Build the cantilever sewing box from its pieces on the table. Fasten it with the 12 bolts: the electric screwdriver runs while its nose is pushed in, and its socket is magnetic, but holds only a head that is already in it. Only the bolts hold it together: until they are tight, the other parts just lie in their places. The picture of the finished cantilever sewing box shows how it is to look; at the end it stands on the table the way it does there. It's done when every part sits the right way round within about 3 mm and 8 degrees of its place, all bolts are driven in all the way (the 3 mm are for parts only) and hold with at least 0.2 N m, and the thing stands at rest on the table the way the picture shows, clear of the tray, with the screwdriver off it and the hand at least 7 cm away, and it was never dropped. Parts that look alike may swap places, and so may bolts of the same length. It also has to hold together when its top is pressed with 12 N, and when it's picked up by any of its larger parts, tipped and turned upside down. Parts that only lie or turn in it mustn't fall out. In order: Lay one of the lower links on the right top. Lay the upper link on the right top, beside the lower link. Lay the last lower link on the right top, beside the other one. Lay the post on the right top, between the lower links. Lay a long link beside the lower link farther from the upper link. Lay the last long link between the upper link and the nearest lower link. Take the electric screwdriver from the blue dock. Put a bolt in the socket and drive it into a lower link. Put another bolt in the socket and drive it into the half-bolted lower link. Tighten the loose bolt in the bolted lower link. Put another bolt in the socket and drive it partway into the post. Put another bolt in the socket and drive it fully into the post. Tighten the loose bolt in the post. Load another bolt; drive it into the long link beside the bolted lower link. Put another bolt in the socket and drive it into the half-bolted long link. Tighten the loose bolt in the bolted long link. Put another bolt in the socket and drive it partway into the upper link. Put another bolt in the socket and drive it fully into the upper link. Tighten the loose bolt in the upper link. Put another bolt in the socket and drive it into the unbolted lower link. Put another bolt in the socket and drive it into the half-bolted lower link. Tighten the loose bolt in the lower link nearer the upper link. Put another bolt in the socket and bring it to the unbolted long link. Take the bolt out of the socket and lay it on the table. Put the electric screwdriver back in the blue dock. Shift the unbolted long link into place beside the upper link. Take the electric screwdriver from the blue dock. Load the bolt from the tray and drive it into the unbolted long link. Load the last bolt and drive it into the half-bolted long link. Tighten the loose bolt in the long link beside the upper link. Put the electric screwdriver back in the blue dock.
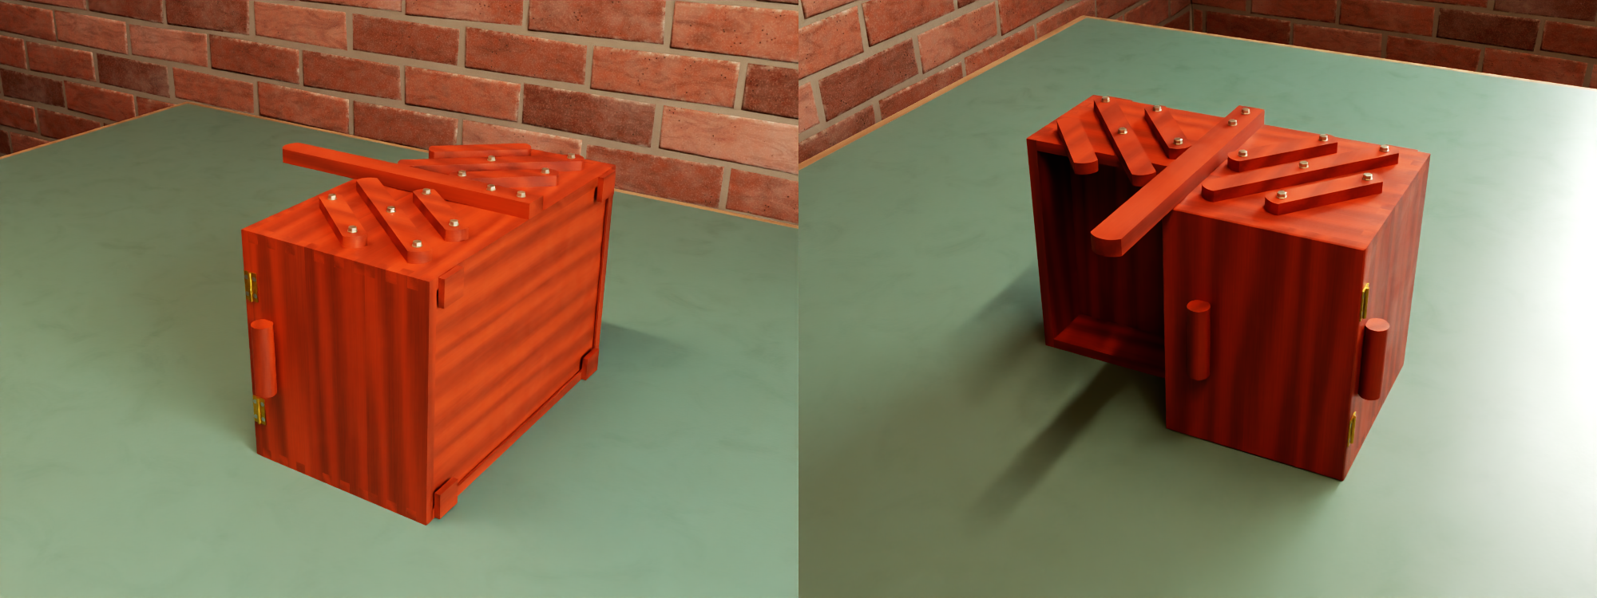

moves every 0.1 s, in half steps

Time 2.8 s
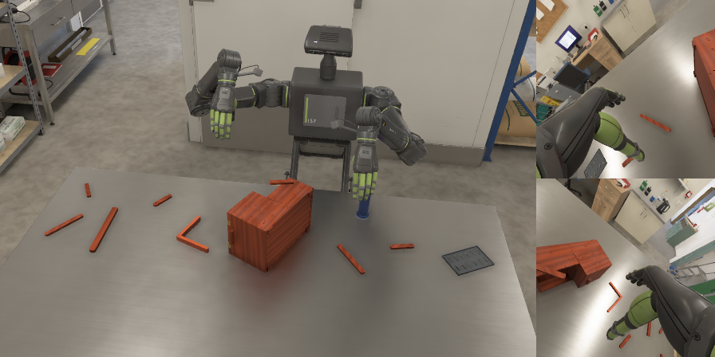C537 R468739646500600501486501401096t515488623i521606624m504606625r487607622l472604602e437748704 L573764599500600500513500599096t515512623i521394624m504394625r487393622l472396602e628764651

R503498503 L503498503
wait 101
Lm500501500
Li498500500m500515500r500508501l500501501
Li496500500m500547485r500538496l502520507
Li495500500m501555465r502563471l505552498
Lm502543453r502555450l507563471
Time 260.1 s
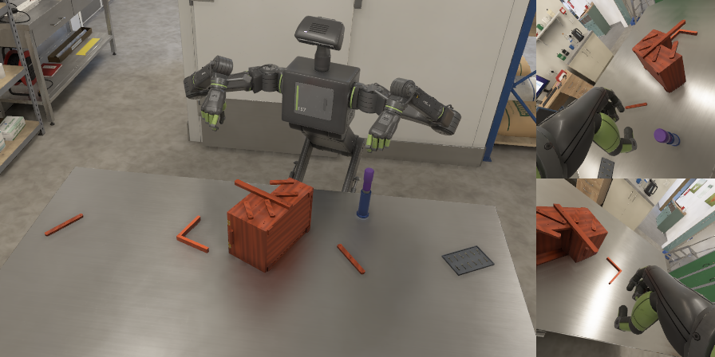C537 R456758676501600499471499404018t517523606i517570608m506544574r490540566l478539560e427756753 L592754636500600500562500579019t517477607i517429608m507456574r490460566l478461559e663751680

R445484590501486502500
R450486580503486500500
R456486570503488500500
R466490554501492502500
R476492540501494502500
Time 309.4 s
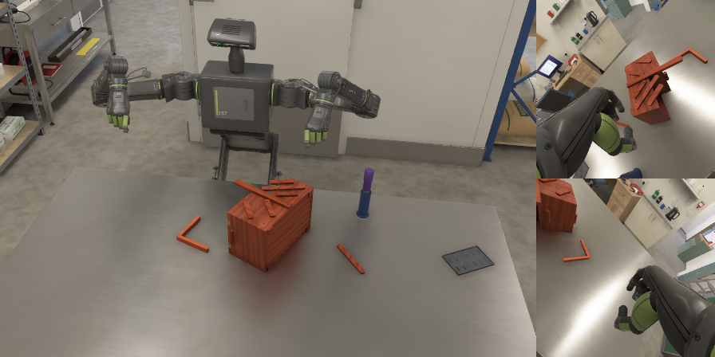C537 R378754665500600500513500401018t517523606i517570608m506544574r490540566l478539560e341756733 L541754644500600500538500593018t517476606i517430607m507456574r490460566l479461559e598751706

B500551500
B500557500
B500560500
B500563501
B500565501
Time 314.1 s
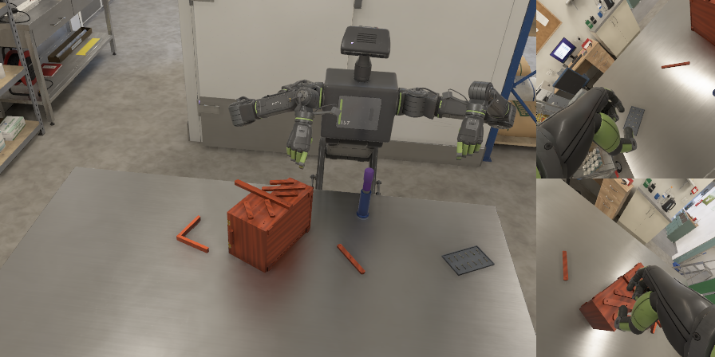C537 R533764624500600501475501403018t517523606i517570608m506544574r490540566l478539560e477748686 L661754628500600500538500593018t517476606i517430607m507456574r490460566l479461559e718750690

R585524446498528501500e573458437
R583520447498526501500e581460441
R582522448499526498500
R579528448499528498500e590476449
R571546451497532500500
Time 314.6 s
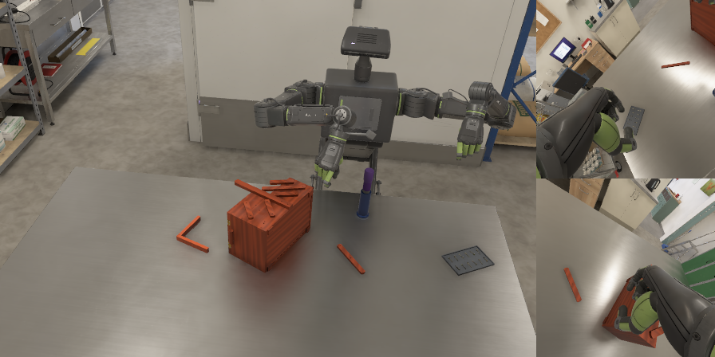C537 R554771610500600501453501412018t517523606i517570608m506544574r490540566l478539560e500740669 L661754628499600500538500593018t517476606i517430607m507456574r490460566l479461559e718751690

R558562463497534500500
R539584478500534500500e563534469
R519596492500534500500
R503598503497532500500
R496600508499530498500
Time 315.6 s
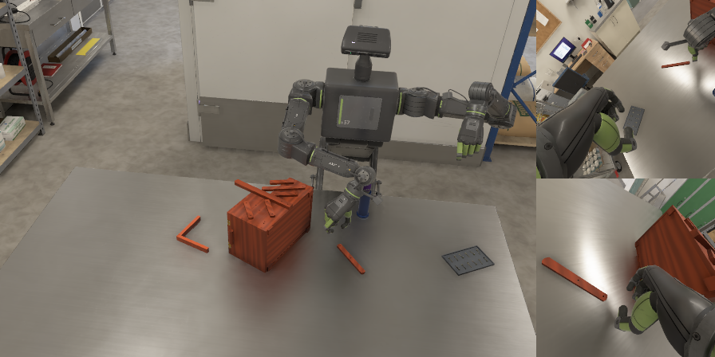C537 R563822605500600501412500453018t517523606i517570608m506544574r490540566l478539560e521764660 L662755628499600500538500593018t517476606i517430607m507456574r490460566l479461559e718750691

R504548492499504498500
R505532493
R502516496
R500506500498500501500
Re505494496
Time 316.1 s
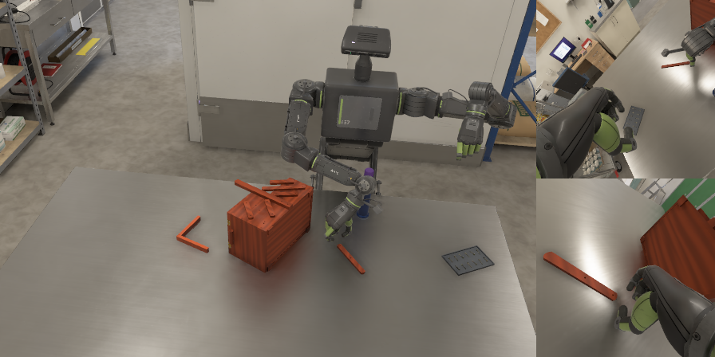C537 R564828604500600500411500454018t517523606i517570608m506544574r490540566l478539560e524769660 L661755628499600500538500593018t517476606i517430607m507456574r490460566l479461559e718750691

R498498501500500500500
R498496501
hold
hold
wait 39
R500498500
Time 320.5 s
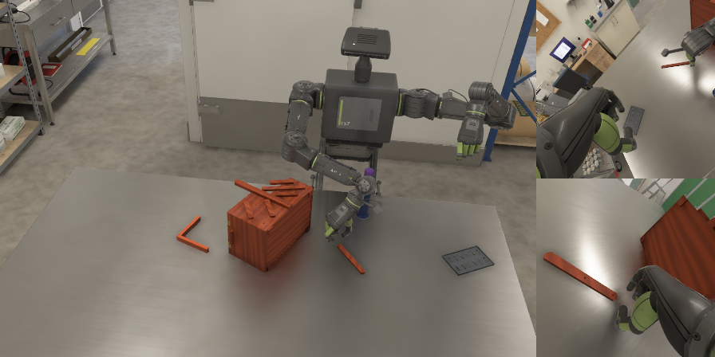C537 R564828604500600500411500454018t517523606i517570608m506544574r490540566l478539560e524768660 L661755628499600500538500593018t517476606i517430607m507456574r490460566l479461559e718751690

R500500500
R502500499
R502502496
R502502496
R501504494
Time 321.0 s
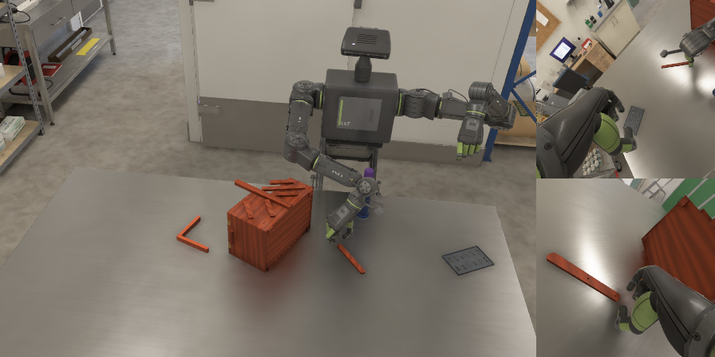C537 R564829602500600500411500454018t517523606i517570608m506544574r490540566l478539560e526768660 L661755628499600500538500593018t517476606i517430607m507456574r490460566l479461559e718751690

R502504493
R503504495
R503502495
R503502495
R503504495
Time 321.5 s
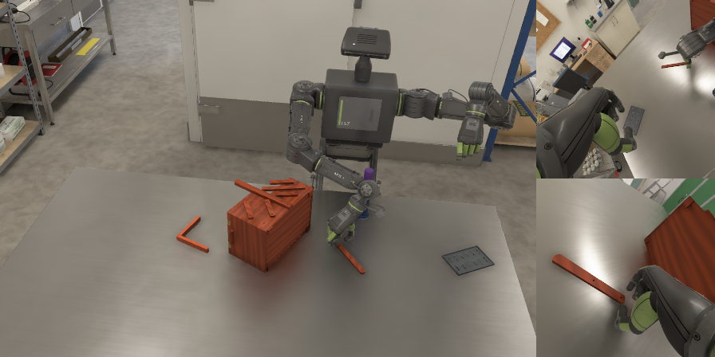C537 R565830600500600500411500454018t517523606i517570608m506544574r490540566l478539560e528769659 L661755628499600500538500593018t517476606i517430607m507456574r490460566l479461559e718751690

R503504495
R502506496
R500506497
R499508498
R498508501
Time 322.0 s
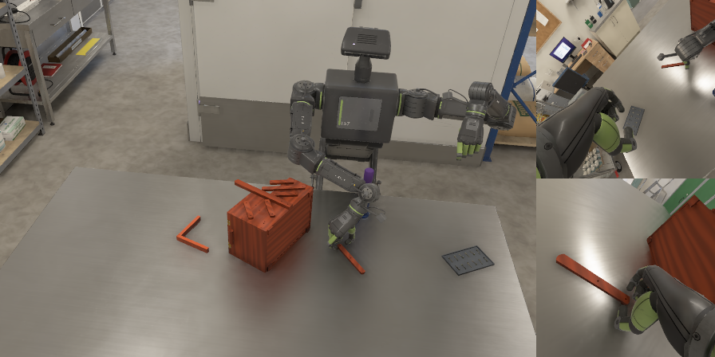C537 R566833599500600500411500454018t517523606i517570608m506544574r490540566l478539560e531770659 L661755628499600500538500593018t517476606i517430607m507456574r490460566l479461559e718751690

R500506503
R498504501
R498504501
R498504501
R498502501
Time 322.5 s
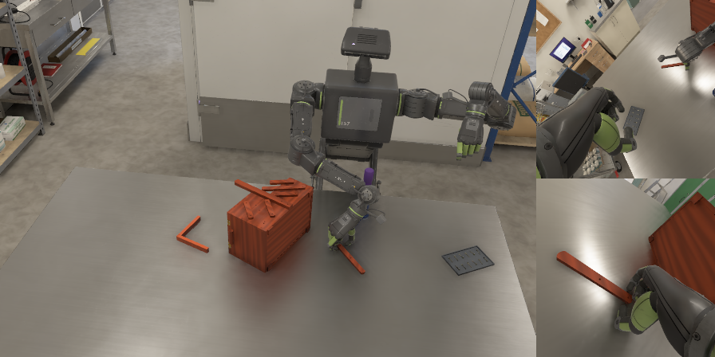C537 R566835599500600500411500454018t517523606i517570608m506544574r490540566l478539560e531771660 L661755628499600500538500593018t517476606i517430607m507456574r490460566l479461559e718751690

R497502503
R498502504
R498498501
hold
hold
Ri500501501
hold
hold
hold
Ri499501501
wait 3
R498500504
R498502504
Rt500502500i500498500
hold
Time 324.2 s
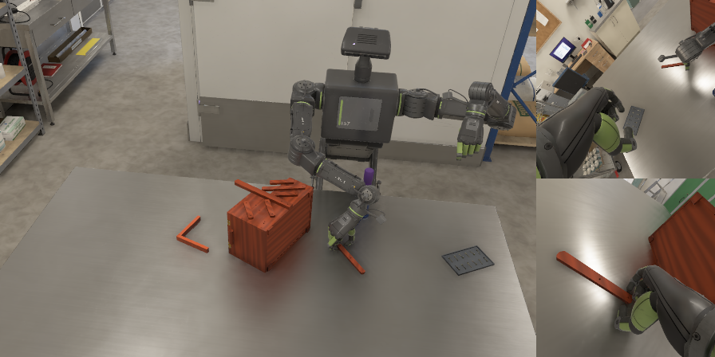C537 R566835599500600500411500454018t517524606i517570608m506544574r490540566l478539560e531772660 L661755628499600500538500593018t517476606i517430607m507456574r490460566l479461559e718751690

Rt500504499i500496499m500500498r500500498l501501498
Rt500506498i501494498m500500497r500500497
Ri501494498m500500497l501501497
Rt501504499m500500497r500500497l500500497
R498498501t500503500i500497500m500500497r500500497
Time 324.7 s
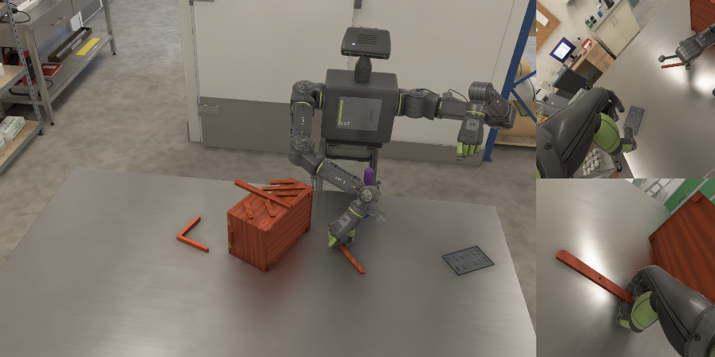C537 R566835599500600500411500454008t517530604i518563606m506544571r490540563l479540556e531772660 L661755628499600500538500593018t517476606i517430607m507456574r490460566l479461559e718751690

R498498501t500502500i500498500m500500497r500500497l500500498
Rt500503500i500497500m500500497r500500497l500501498
R498500501i501497500m500500497l500501498
R498502501t501504499i501496499m500500497r500501497l500501498
Rt501504499i501495499m500500497l500501498
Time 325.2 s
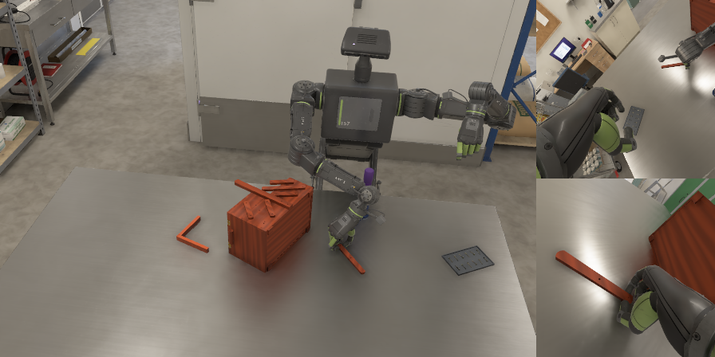C537 R566835599500600500411500454005t517533605i519561606m506544566r490540558l479541553e531772660 L661754628499600500538500593018t517476606i517430607m507456574r490460566l479461559e718751690

Rt501505499l500501498
Rm500501498r500501499
hold
Rr500502499
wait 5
Re514612533
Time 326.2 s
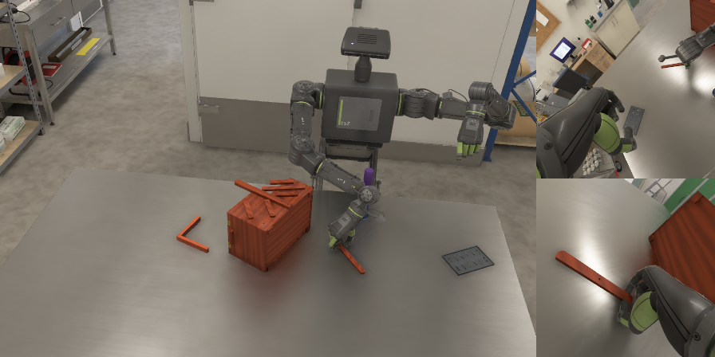C537 R566835599500600500411500454005t517533605i518561606m506545563r490543556l478542551e531772660 L661755628499600500538500593018t517476606i517430607m507456574r490460566l479461559e718751690

hold
Rt500505498i500494498
Rt500506498
hold
hold
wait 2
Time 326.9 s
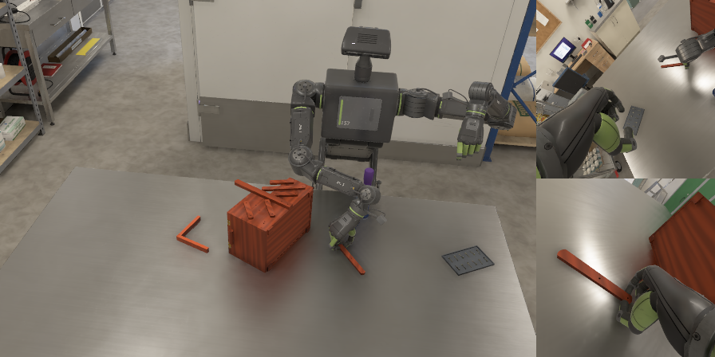C537 R567835599500600500412500453005t518533606i518561607m506545563r490543556l478542551e533786664 L661755628499600500538500593018t517476606i517430607m507456574r490460566l479461559e718751690

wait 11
R495500504
R495496504
R497490503t500506497i501495498
R498480501
R498456501
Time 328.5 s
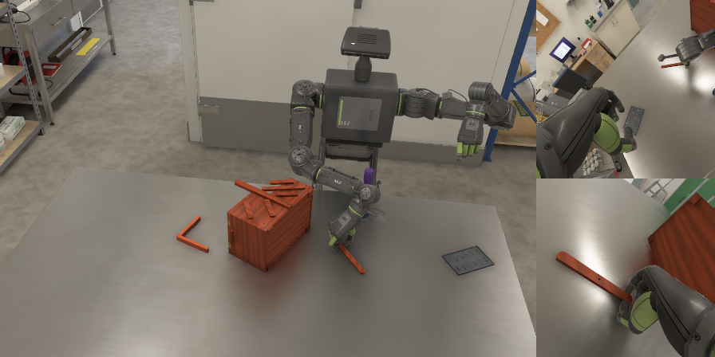C537 R566833599500600500411500454005t518533606i518561607m506545563r490543556l478542551e532785663 L661755628500600500538500593018t517476606i517430607m507456574r490460566l479461559e718751690

R498432501
R498416501e492452484
R498414501e489432480
R497420503e490424485
R498430504502500499500e494430489
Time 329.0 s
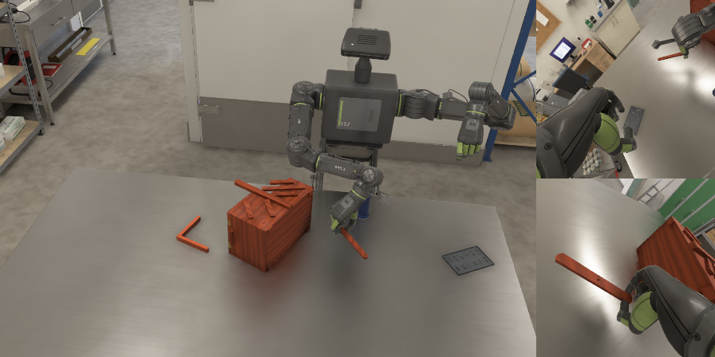C537 R566815599500600500411500454005t518533606i518561607m506545563r490543556l478542551e529771660 L661755628499600500538500593018t517476606i517430607m507456574r490460566l479461559e717751690

R500448503e496444493
R500466503e499460496
R498478501
hold
hold
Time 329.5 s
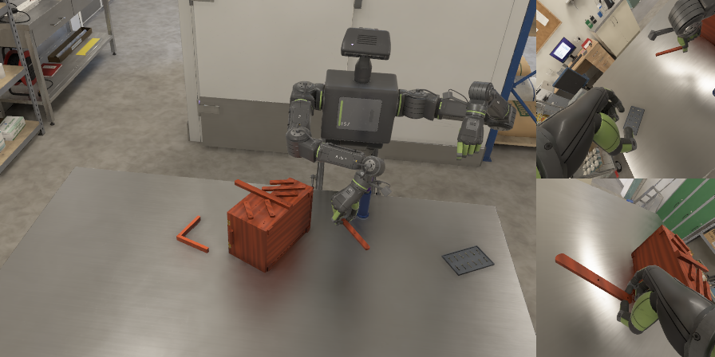C537 R566805599500600500411500454005t518533606i518561607m506545563r490543556l478542551e528762659 L661754628499600500538500593018t517476606i517430607m507456574r490460566l479461559e717751689

hold
hold
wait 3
R497494503
R497482503e502478499
R498464501e502458499
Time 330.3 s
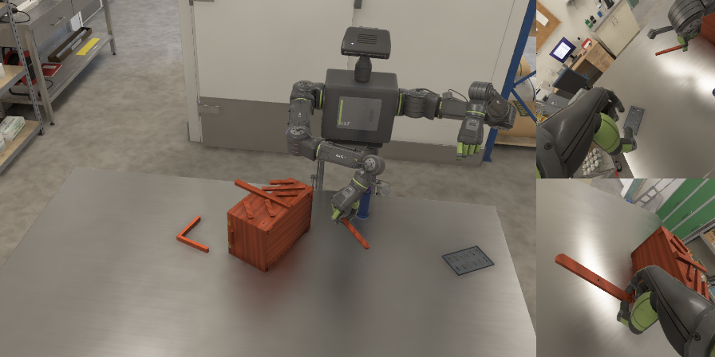C537 R566803599500600501411501454005t518533606i518561607m506545563r490543556l478542551e528760659 L661754628499600500538500593018t517476606i517430607m507456574r490460566l479461559e718751690

R498444501e503440500 Le500502500
R498428504e505430503
R498410504e509414508
R500400503e514404514
R498398501e521404519
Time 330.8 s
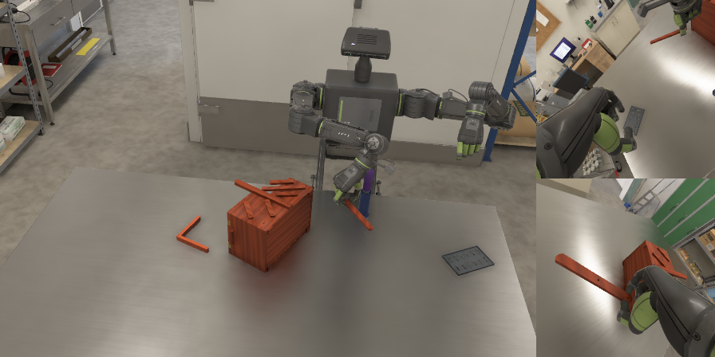C537 R566784599500600500411500454005t518533606i518561607m506545563r490543556l478542551e530739660 L661754628499600500538501593018t517476606i517430607m507456574r490460566l479461559e717751690

R498404501e522424521
R498410501
R497424503e521458516
R497444503
R498460504
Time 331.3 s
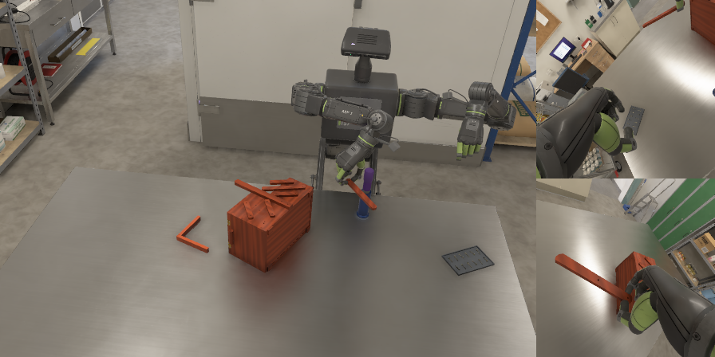C537 R566762599500600500411501454005t518533606i518561607m506545563r490543556l478542551e534725665 L661755628499600500538500593018t517476606i517430607m507456574r490460566l479461559e718751690

R498478504
hold
hold
Ri501494497
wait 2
Rt500506498
hold
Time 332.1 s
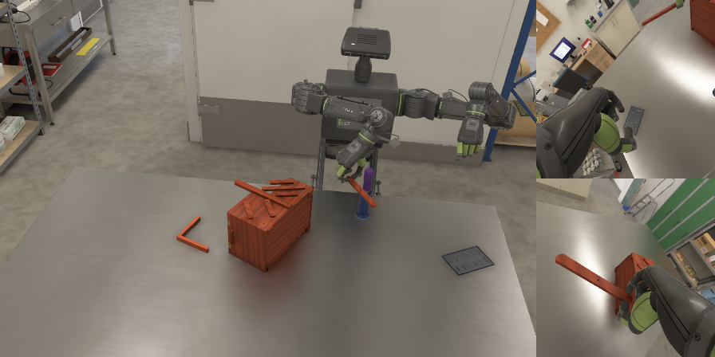C537 R566760599500600500411501454005t517533606i518561607m506545563r490543556l478542551e535724665 L661755628499600500538500593018t517476606i517430607m507456574r490460566l479461559e718751690

B500499501
B498494507
B494487518
B490478529
B487469539
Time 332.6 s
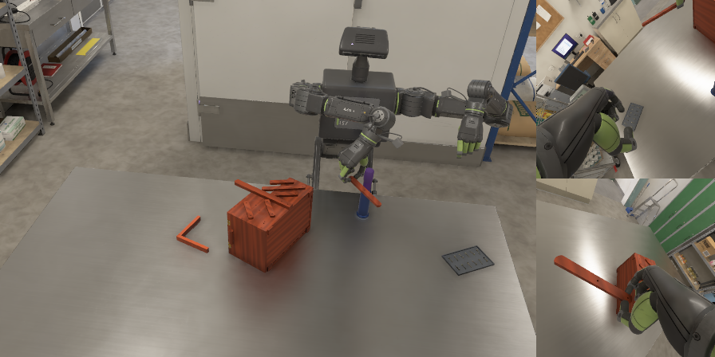C537 R569760600500600501414500449005t517533606i518561607m506545563r490543556l478542551e533724666 L663755634499600500533500594018t517476606i517430607m507456574r490460566l479461559e715751699

B485461549
B483455558
R497500500 B481450564
B479444571
B478442574
